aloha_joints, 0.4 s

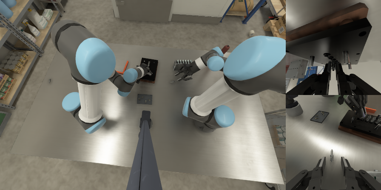R joints -15 2 138 109 56 44, 372 -223 66, -26 66 -70, 93 37 0, 40. L joints 38 26 141 212 99 9, 409 27 69, 65 -31 -69, 43 90 0, 11. Camera -104 6 838, 36 4 -93, 10 -100 0
[0.660, 0.458, 2.453, 3.705, 1.728, 0.150, 0.13, -0.260, 0.035, 2.415, 1.909, 0.970, 0.760, 0.47]

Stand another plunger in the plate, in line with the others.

[0.660, 0.483, 2.453, 3.731, 1.727, 0.150, 0.00, -0.260, 0.035, 2.415, 1.909, 0.970, 0.760, 0.47]
